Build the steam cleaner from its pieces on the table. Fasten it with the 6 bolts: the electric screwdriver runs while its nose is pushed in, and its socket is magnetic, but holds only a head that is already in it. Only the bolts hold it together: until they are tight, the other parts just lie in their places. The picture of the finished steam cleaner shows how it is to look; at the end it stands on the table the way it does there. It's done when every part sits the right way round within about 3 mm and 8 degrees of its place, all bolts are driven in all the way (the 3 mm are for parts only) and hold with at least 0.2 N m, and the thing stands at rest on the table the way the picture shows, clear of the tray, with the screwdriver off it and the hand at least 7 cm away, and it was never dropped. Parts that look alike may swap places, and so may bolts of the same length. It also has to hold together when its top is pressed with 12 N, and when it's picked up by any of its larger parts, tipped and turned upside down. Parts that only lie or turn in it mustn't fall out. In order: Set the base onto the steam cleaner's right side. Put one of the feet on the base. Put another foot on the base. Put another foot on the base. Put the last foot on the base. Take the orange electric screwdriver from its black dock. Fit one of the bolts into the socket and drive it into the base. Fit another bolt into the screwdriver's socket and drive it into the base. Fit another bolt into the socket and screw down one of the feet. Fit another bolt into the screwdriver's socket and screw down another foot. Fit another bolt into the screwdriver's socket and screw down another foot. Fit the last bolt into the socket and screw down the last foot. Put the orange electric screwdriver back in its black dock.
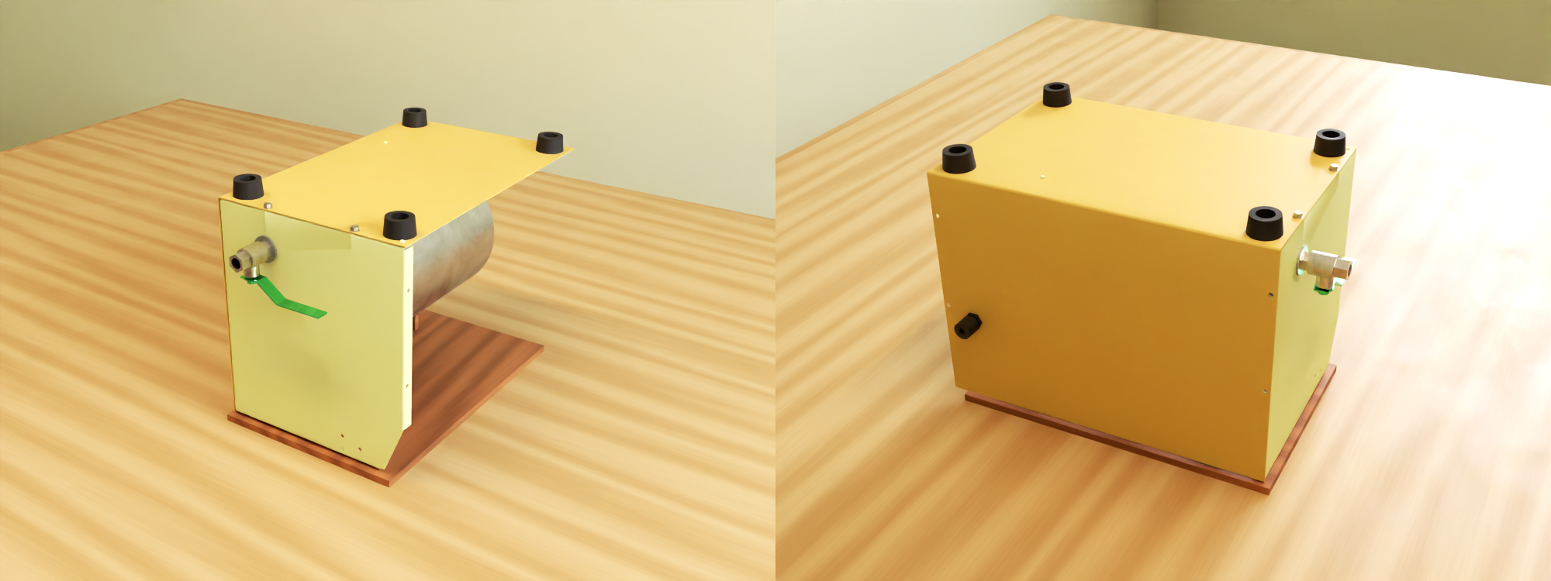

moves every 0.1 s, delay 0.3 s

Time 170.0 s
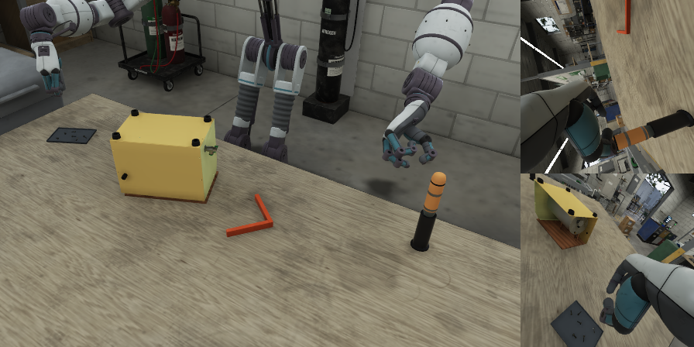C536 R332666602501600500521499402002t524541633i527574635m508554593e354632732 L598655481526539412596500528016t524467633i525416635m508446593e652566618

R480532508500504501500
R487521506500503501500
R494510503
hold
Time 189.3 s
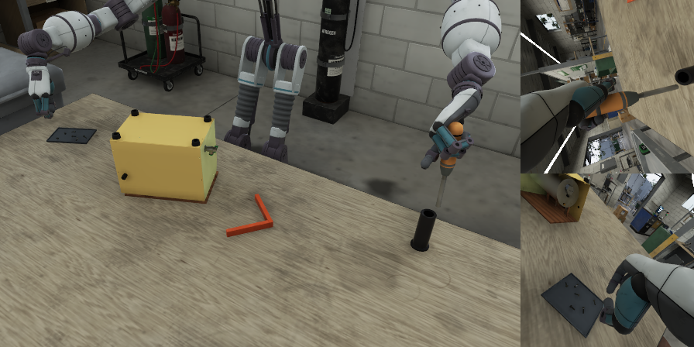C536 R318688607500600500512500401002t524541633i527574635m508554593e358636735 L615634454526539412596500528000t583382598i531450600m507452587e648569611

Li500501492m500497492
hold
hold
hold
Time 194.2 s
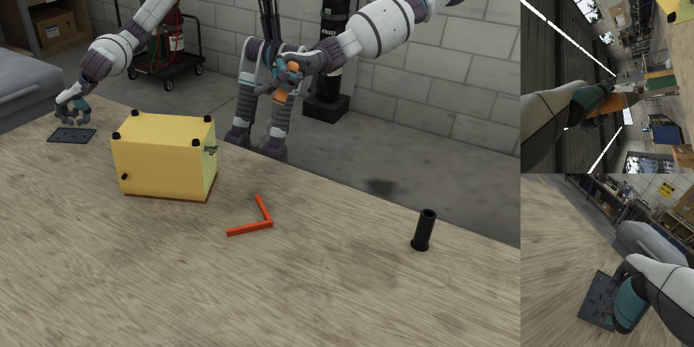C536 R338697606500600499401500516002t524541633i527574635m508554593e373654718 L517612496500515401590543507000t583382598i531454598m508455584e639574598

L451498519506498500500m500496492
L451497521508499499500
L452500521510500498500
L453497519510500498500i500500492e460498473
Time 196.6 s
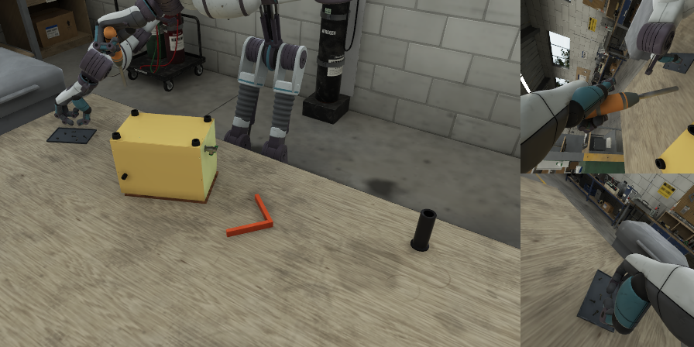C536 R338697607500600499401500516002t524541633i527574635m508554593e373653718 L391617549463575446592521466000t583382598i531456596m508457582e546562555

L479526505504516506500i500500492e455457508
L485520503503512504500i500500492m500495492
L493514503502508501500
L498504501i500500491m500495492
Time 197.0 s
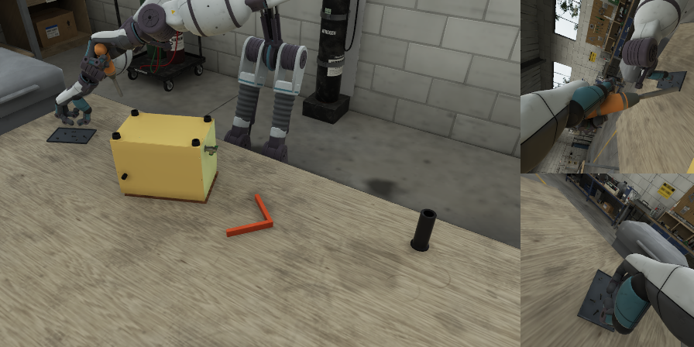C536 R339696606500600499401500516002t524541633i527574635m508554593e373653718 L380629553446574461579529446000t583382598i531457595m508457581e536556556

hold
hold
Lm500495492
hold
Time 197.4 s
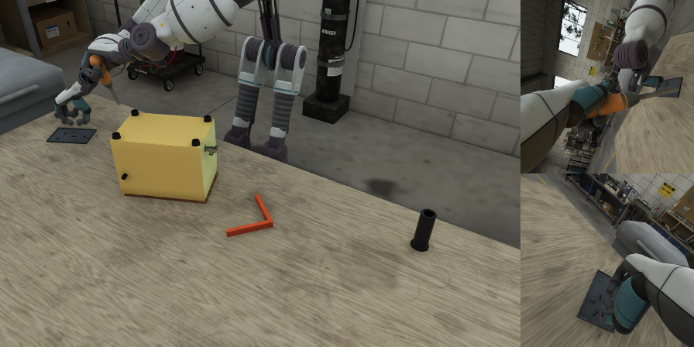C536 R338697606500600499401501516002t524541633i527574635m508554593e373653718 L375635555438573470570534437000t583382598i531457594m508458580e525548558

hold
Lm500495492
hold
hold
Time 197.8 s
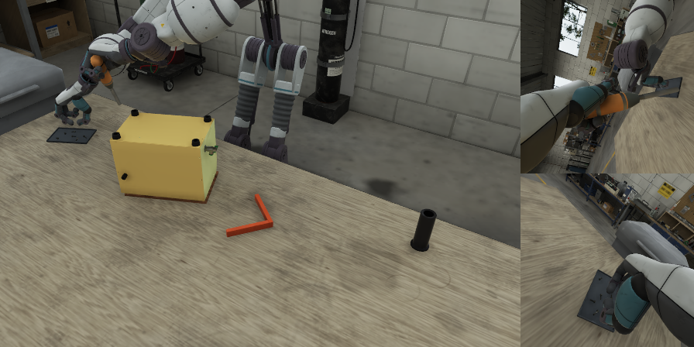C536 R338697606500600499401501516002t524541633i527574635m508554593e373653718 L376635555438573470570534438000t583381598i531458594m508458580e525548558

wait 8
R500501500
R500506497
R500514494
R500521491 L500499500
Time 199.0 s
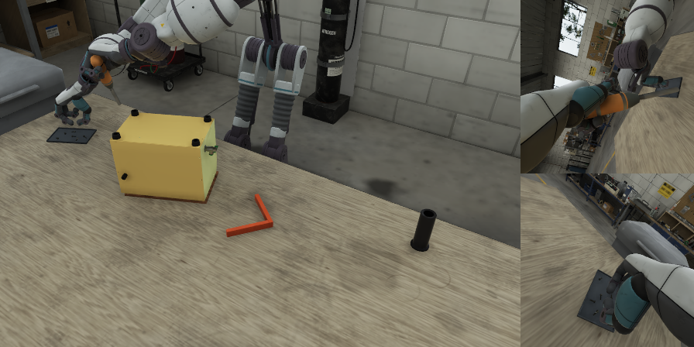C536 R338697606500600499401501516002t524541633i527574635m508554593e373653718 L376635555438573470570534438000t583382598i531458594m508458579e525548558

R500525490
R499521493500500501500
R500515497
R500509500
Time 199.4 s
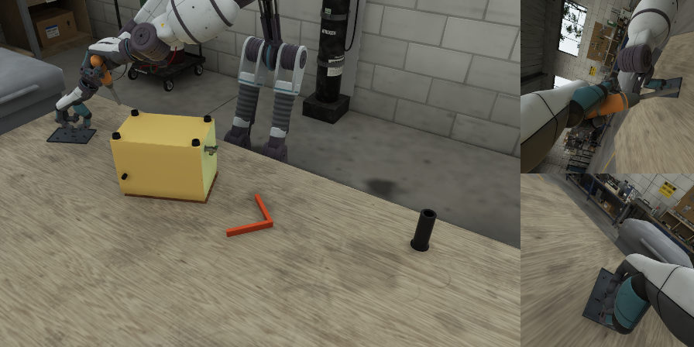C536 R338702604501600500401501516002t524541633i527574635m508554593e375655715 L376635555438573470570534438000t583382598i531458594m508458579e525548558

R500506501
hold
Ri500501501
hold
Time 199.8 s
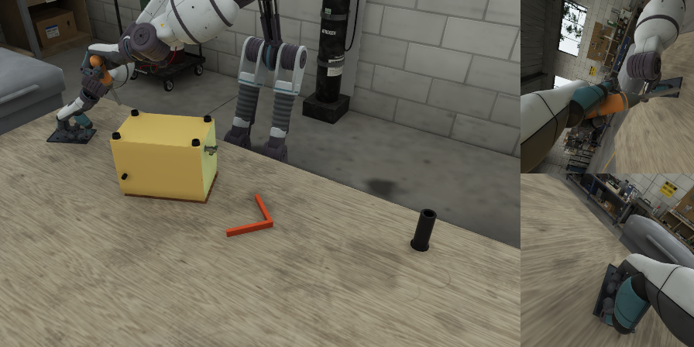C536 R338709602500600500401500516002t524541633i527574635m508554593e377657713 L376635555438573470570534438000t583381598i531458594m508458579e525548558

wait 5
Ri499502502
hold
R500501500
R500502500
R500503500t500504500i500497500
Rt500505500i500495500
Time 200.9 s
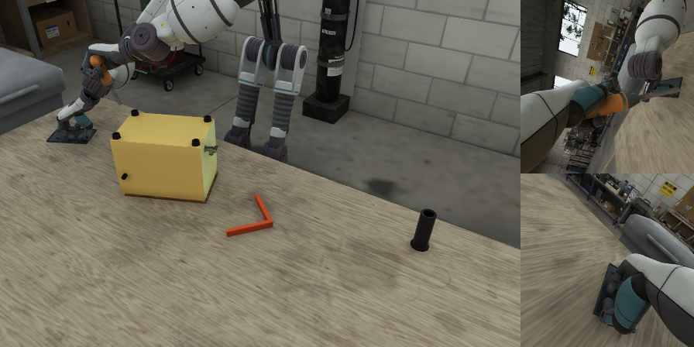C536 R338710602500600499401500516003t524541633i527574635m508554593e377657714 L376635555438573470570534438000t583381598i531458594m508458579e525548558

hold
Rt500504500i500496501
Ri500496501
Rt500503500i500496501
Rt500504500
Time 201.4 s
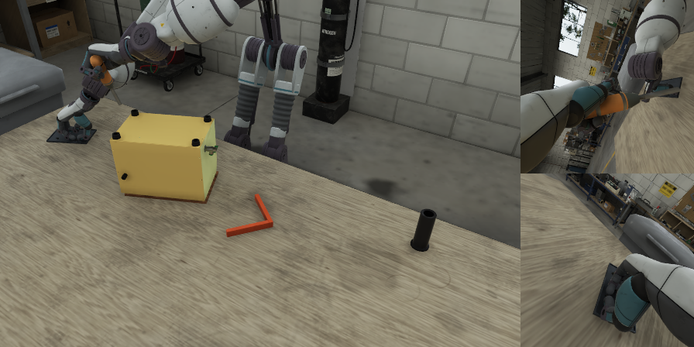C536 R338710602500600499401500516000t524546633i527570634m508554593e377657714 L376635555438573470570534438000t583381598i531458594m508458579e525548558

Rt501500500i500500501
Rt501502498i500498499m500500498
Rt501502498m501500496
hold
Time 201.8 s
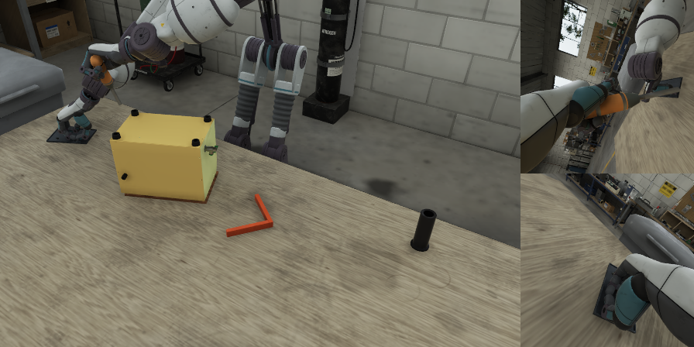C536 R338710602500600499401500516000t524549633i528566635m508554593e377657714 L376635555438573470570534438000t583381598i531458594m508458579e525548558

Rm500500496
Rm500500496
hold
Rm500501497
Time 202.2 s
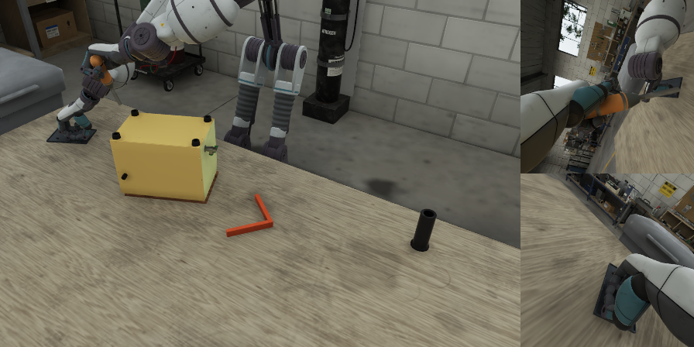C536 R338710602500600499401500516000t524549632i528566634m509554589e377657714 L376635555438573470570534438000t583381598i531458594m508458579e525548558

hold
R501501500
R501499500
R501496500e496496499
R500491500i500497499
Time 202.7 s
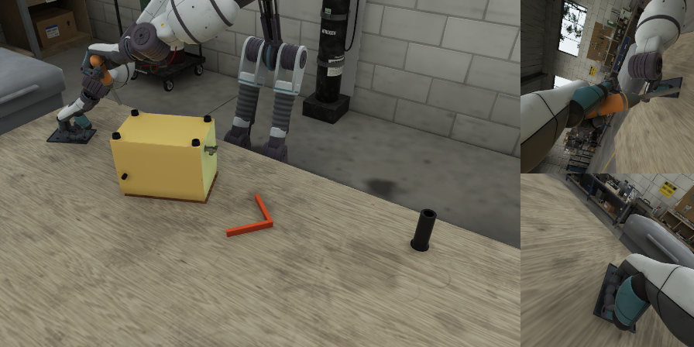C536 R338710602500600499401500516000t524549632i528566634m509555584e377657714 L376635555438573470570534438000t583381598i531458594m508458579e525548558

R499487500t500503499m500500499
R500486501i501496498m500500498
R500488500t501505498m500500497
Ri501496498m500500497
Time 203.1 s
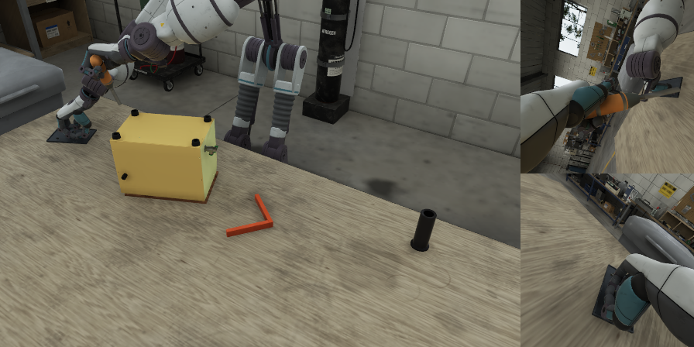C536 R338707602500600499401500516000t524549633i528566635m509555584e376656714 L376635555438573470570534438000t583381598i531458594m508458579e525548558

R501499500m500501497
hold
hold
hold
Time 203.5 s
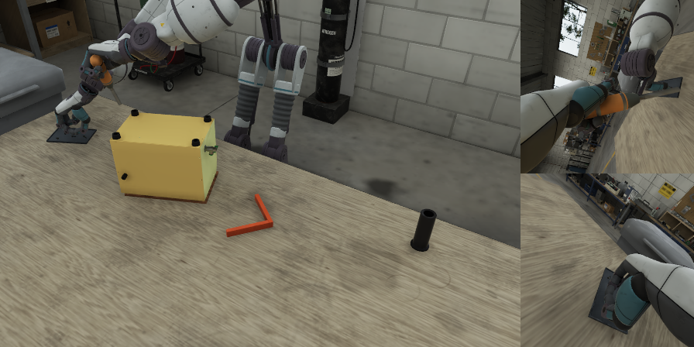C536 R338703602500600499401500516000t524549633i528565635m509555581e375655714 L376635555438573470570534438000t583381598i531458594m508458579e525548559

hold
hold
Rm500500499
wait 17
R500497500 L500499501501501499500
R500488500501499499500 L497500503504501498500
R501482499502495497500 L496500503505500498500
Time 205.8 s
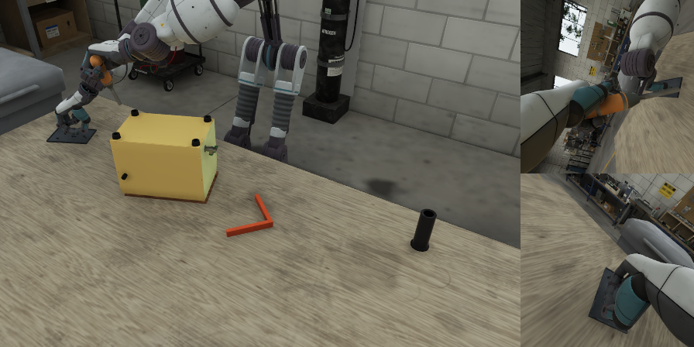C536 R338703602500600500401500516000t524549633i528565635m509556578e375655714 L376635555438573470570534438000t583381598i531458594m508458579e525548558

R504485498505485491500 L497501503
R508491497509476487500
R509491496510473485500e482482498 L501499500501500499500i501499491
R510492496509472484500 Lm500495492
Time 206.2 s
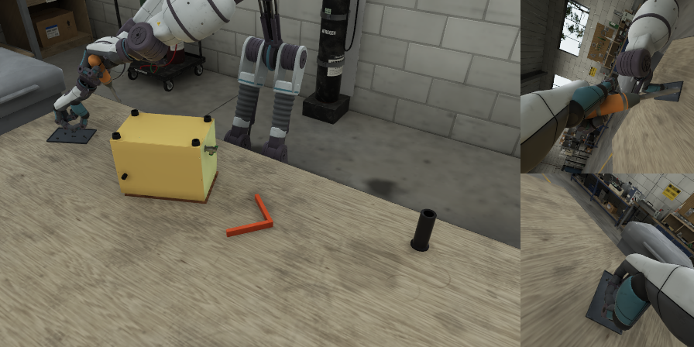C536 R339698602503600502401503510000t524549633i528565635m509556578e374654713 L374636556439575474571535439000t583381598i531458594m508458579e521545560

R510493497507471485500
R511493496504470486500 Li500499491
R512493497503470487500
R512492497502470487500
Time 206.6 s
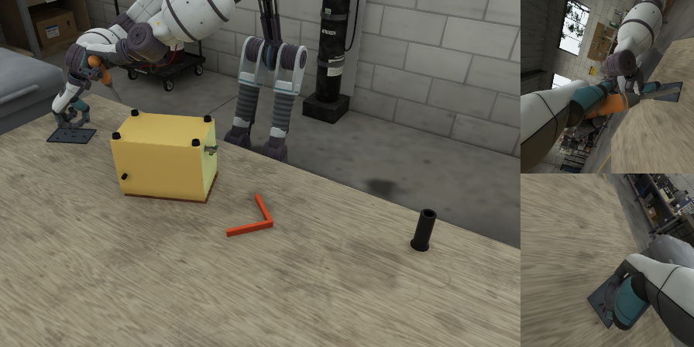C536 R344695601520596521407525472000t524549633i528565635m509556578e367647713 L375636556440576474571535439000t583381598i531458593m508458579e521544560

R513493498500469487500 Lm500495492
R514493498498469488500
R514493498496469490500
R514493498494469490500t501504498
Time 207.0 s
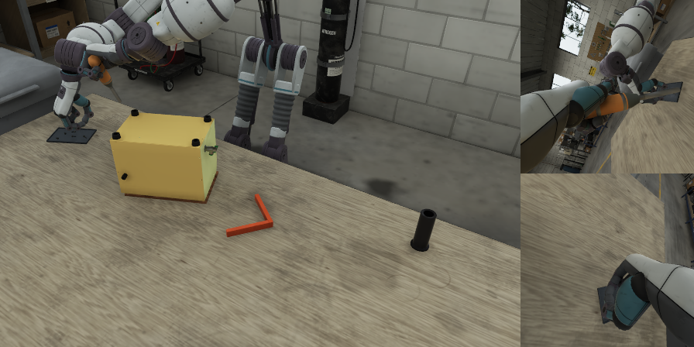C536 R349692600524590536435543437000t524550633i528565635m509556578e363642712 L375636556440576474571535439000t583381598i531458593m508458579e521544560

R513492499492469491500
R513492500491470492500
R513492500489470493500
R514492500487470493500
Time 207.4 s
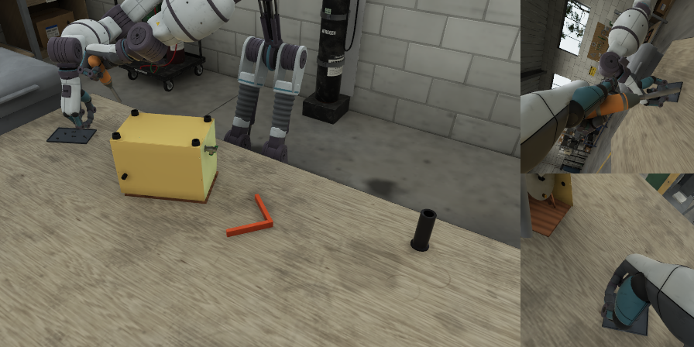C536 R355689600519590540477544413000t524549633i528565635m509556578e361640713 L375636556440576474571535439000t583381598i531459593m508459579e521544560

R514492501486471494500
R514492502485472495500
R514492502483473497500
R514492502480474498500
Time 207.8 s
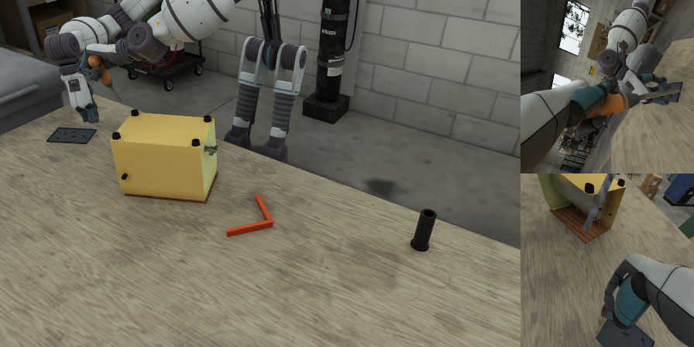C536 R361685599510595531523528407000t524549633i528565635m509556578e360639716 L375636556440576474571535439000t583381598i531459593m508459579e521544560

R514493502479474498500
R513494503478475499500
R513494503477478501500
R514494503476479502500
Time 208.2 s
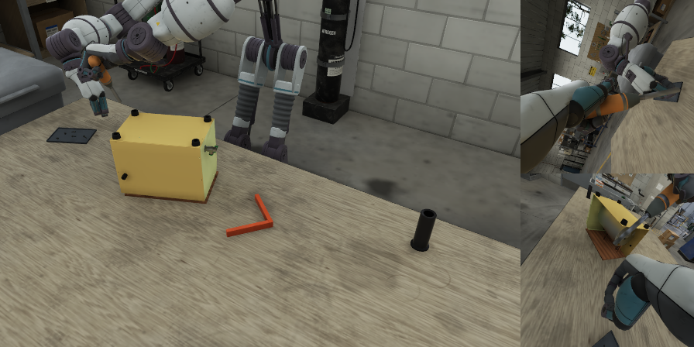C536 R367681599505600503563500422000t524549633i528565635m509556578e361641724 L375636556440576474571535439000t583381598i531459593m508459579e521544560

R514494503474480503500
R514494503473481503500
R514496503473484505500
R514497503472486506500
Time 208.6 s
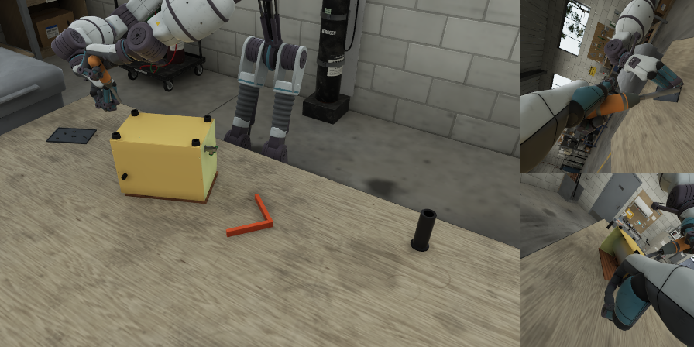C536 R372679598505596473583481447000t524549633i528565635m509556578e363644731 L375636556440576474571535439000t583381598i531459593m508459579e521544560

R513497504471487507500
R513497503470489508500
R513497502469491509500
R513497501470494510500
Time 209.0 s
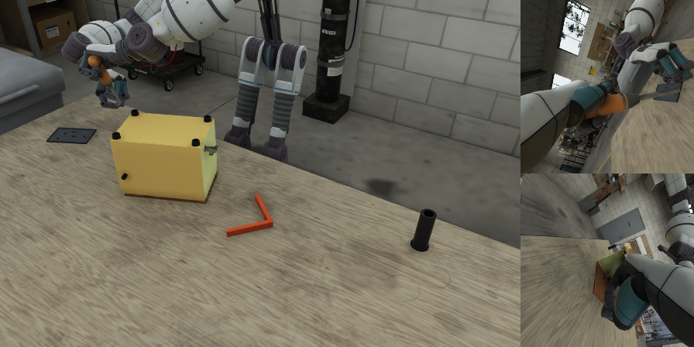C536 R378676598507578438594473478000t524549633i528565635m509556578e370650740 L375636556440576474571535439000t583381598i531459593m508459579e521544560

R512496499471495510500
R511495495475496508500
R508491488486498504500
R504488483
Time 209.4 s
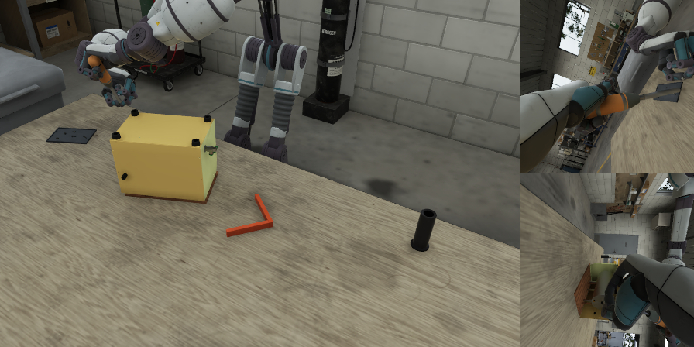C536 R384673597508545411598483500000t524549633i528565635m509556578e383661748 L375636556440576474571535439000t583381598i531459593m508459579e521544560

R502489485
R502494490500500500500e494498492
R501497495
hold
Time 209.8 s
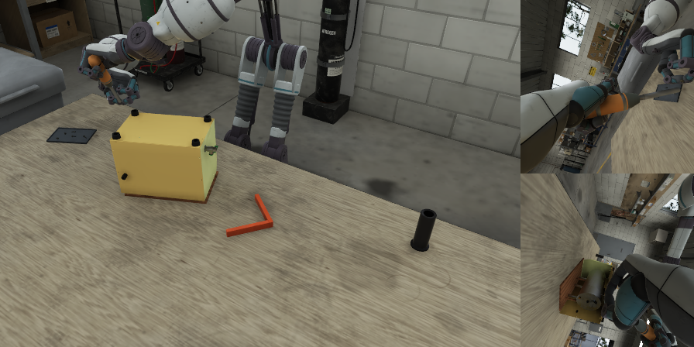C536 R386668592508528404599489505000t524549633i528565635m509556578e391667745 L375636556440575474571535439000t583381598i531459593m508459579e521544560

hold
hold
hold
Ri501496497
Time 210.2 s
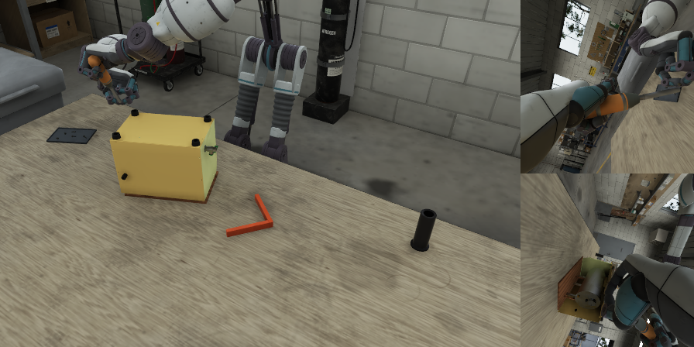C536 R387667590508528404599489505000t524549633i528565635m509556578e390666743 L374636556440576474571535439000t583381598i531459593m508459579e521544560

hold
hold
Ri500496498
hold
hold
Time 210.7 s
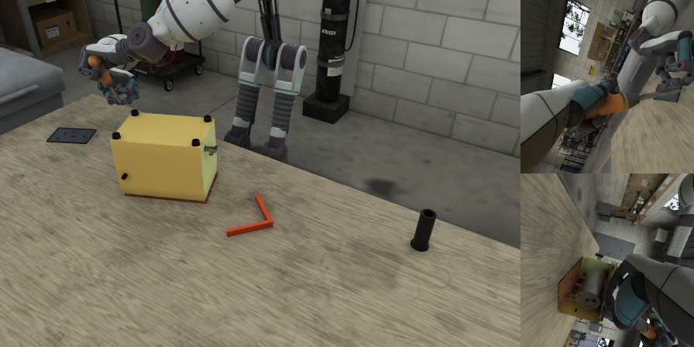C536 R387667590508528404599489505000t525550633i529565634m509556578e390666743 L375636556440576474571535439000t583381598i531459593m508459579e521544560

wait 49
R501499499t501506497i501494496
R502499497
R502499496t501507497i501493496
R502500495
